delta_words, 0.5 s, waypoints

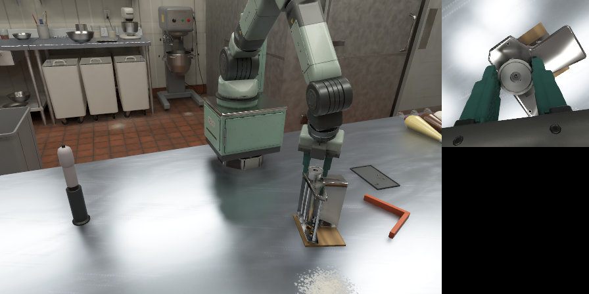R 253 388 670, 11 95 29, 93 1 -38, 38. Camera 579, 1 44 90, 100 -1 0

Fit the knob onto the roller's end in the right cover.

R down 1 ccw 2 close 38
